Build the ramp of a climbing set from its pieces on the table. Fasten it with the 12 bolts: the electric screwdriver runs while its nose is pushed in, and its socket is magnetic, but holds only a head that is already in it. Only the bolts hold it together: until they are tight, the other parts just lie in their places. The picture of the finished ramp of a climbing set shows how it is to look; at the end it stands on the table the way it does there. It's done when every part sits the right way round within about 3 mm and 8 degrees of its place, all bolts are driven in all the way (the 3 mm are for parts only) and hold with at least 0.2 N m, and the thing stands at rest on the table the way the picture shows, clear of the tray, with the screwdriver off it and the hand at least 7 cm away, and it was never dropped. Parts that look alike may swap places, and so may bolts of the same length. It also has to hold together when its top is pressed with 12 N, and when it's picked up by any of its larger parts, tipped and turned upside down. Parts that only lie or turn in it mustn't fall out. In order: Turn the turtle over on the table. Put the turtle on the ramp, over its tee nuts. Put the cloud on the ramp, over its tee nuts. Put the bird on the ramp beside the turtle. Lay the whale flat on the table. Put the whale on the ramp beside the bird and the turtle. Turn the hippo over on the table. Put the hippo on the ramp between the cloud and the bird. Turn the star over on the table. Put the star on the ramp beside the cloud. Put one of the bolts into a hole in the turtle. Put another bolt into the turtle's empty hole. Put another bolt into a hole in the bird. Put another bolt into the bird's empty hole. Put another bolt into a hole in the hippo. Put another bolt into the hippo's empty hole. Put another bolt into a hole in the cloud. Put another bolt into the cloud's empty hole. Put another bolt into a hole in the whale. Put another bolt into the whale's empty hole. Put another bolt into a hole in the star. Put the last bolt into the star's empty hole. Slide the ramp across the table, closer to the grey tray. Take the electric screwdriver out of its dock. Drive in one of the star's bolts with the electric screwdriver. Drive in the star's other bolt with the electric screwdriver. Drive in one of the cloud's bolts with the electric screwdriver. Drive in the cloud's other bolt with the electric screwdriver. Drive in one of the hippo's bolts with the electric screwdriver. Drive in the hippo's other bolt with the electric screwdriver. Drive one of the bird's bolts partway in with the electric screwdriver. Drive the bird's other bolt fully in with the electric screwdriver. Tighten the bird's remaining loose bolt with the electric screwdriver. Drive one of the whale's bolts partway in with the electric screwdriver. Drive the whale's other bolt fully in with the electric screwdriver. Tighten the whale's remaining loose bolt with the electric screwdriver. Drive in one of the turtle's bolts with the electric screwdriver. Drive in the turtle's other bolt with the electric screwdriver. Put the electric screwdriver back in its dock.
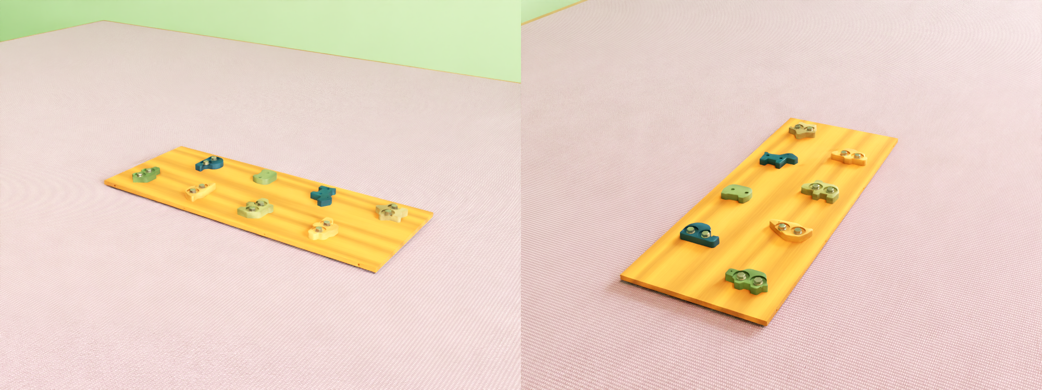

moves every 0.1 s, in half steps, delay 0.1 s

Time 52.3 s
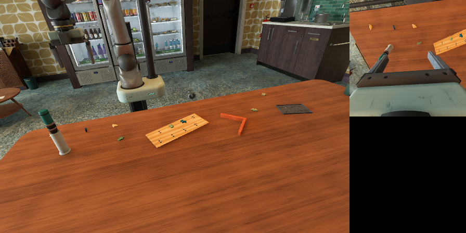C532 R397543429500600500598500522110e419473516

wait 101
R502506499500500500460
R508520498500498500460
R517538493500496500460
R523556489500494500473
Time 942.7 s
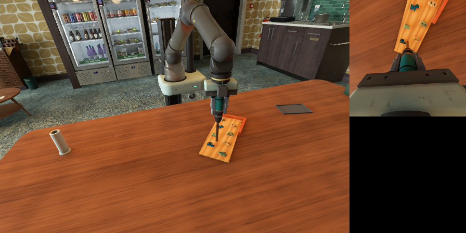C532 R536591394500600497600500497033e518507481

R489504502495502519500
R496508500496502514500
R496510498498500508500
R500508500
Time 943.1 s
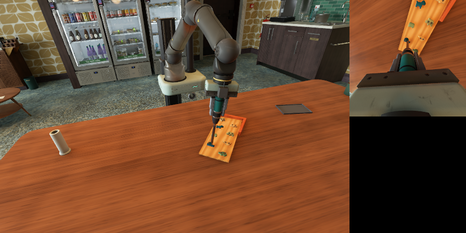C532 R534592394489599494599510496033e522507482

R503504501500496500500
R503500501500494500500
R504500502500494500500
R506500503502494499500
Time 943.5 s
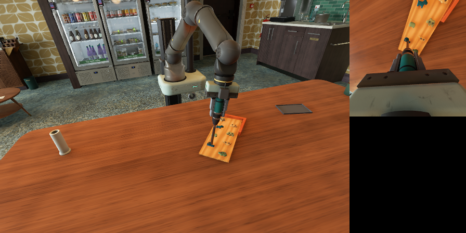C532 R534593394489599494599511499033e522507482

R505500501503492501500
R504500500503486501500
R503500501503470501500
R500500500508446502500
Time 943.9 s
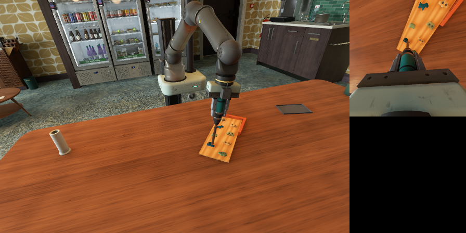C532 R536593394489599494599512509033e522508481

R498500501511428503500
R500500500511420503500
R500500500510418501500
R500500500510418501500
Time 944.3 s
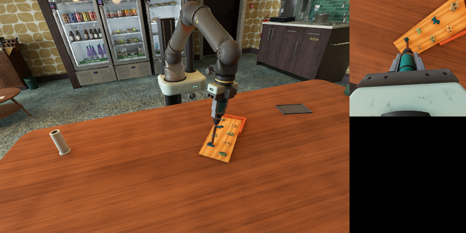C532 R536593394490599495579511560033e519508480

R501500502511418503500
R501500502509416504500e488500495
R500500500510416501500
R500500500510418501500
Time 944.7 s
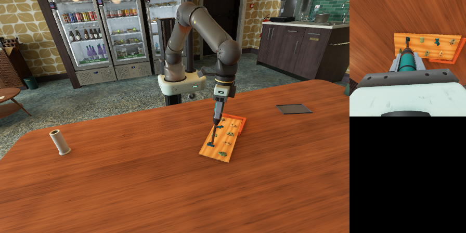C532 R536593394490599497535507594033e515508479

R499498498508424502500
R500500500507436500500
R495498499507456496500
R489496497504478491500
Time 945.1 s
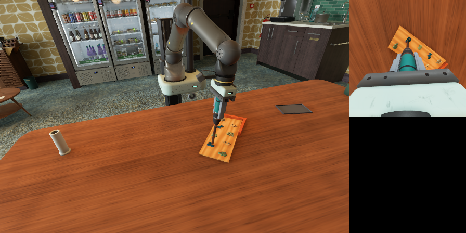C532 R536593394491600498475499597033e511508477

R484496496503494489500
R484496496503500489500
R485498495503502489500
R488498495502502492500
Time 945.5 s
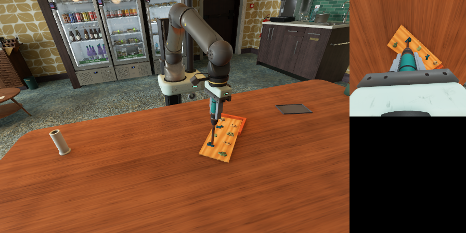C532 R533593393499600501469499595033e505508476

R495500499501500495500
R497502499
R498504501
hold
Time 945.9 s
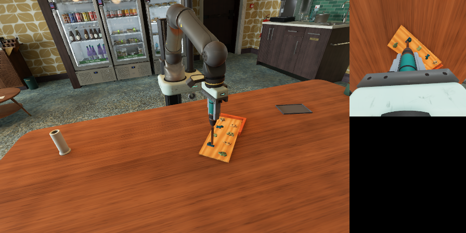C532 R531593393503600501469499595033e503509475

hold
hold
hold
hold
hold
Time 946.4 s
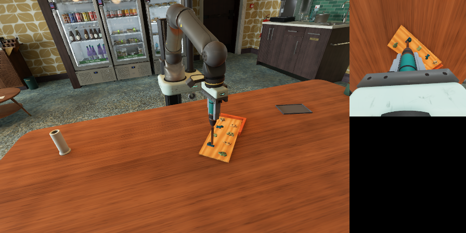C532 R531593393503600501469500595033e503509475

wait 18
R500500500
R500496500
R500494500500514500500
R498494501499534498500
R497496502498556497500
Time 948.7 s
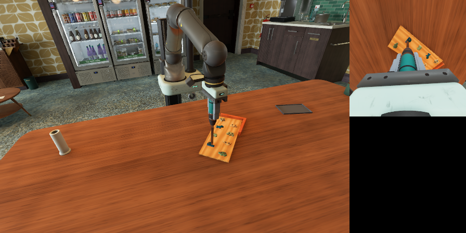C532 R531593393503600501477500597033e503509475

R495498503500574496500
R495498503501584495500
R494498501501586495500
R494498501501586495500
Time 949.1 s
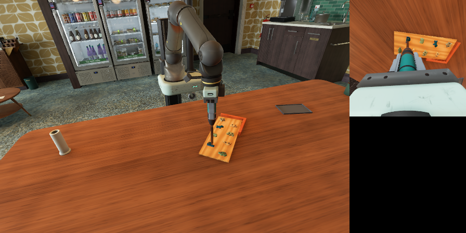C532 R530593394506600498534499594033e504506478

R494498501501586495500
R495500503503586494500
R493498504505586493500
R493498504504586491500
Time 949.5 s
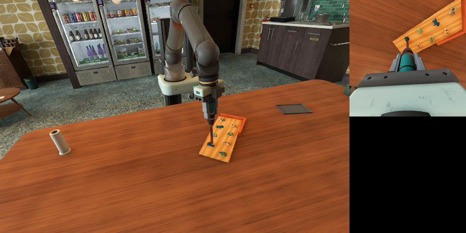C532 R529593394509599495584495554033e507504480

R494498501504584491500
R496500500503566494500
R497502499502540496500
R498502501501516497500
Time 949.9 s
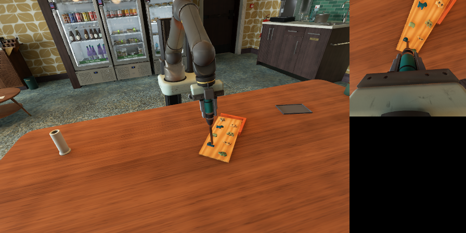C532 R527593394511599492599489501033e510502482

R497504502
R497502502500496500500
R495502503501492502500
R497502502498492501500
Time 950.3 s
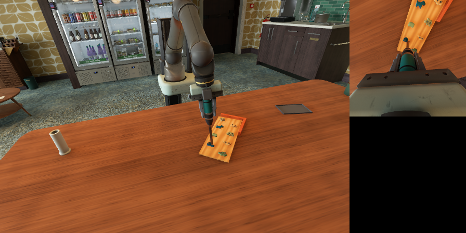C532 R527593395512599492599488499033e509502482

R495502503498492501500
R495500503499478503500
R498500501496452505500
R500500500493432504500
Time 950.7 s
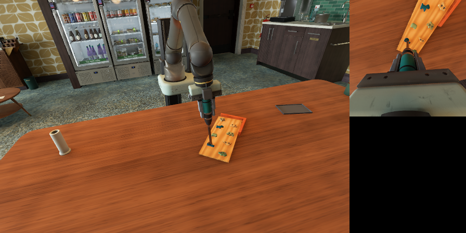C532 R526593395512599492599489509033e508501483

R500500500493422504500
R500500500491416505500
R501500502491414505500
R501500502491414505500
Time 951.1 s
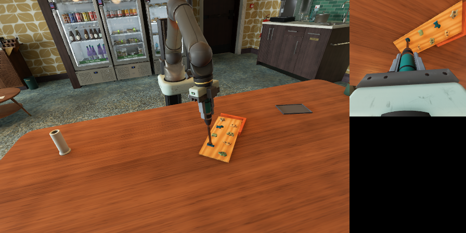C532 R526593395512599493572496569033e504501482

R500500500490414503500
R500500500490414503500
R500500500490414503500
R502500499492420502500e485506495
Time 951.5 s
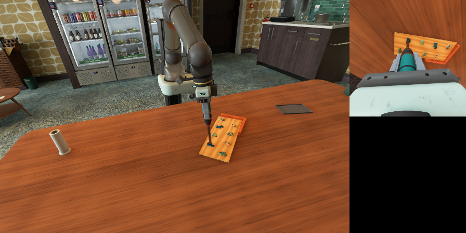C532 R526593395513599495515503599033e498502480

R502500499492430502500
R504500500496450505500
R510498497501476509500
R517498493503494510500
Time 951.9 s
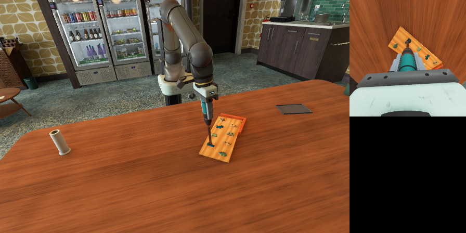C532 R527593395512599497470507595033e496503479

R518498492506500510500
R515498494506502510500
R513500495502500508500
R508502498502500503500
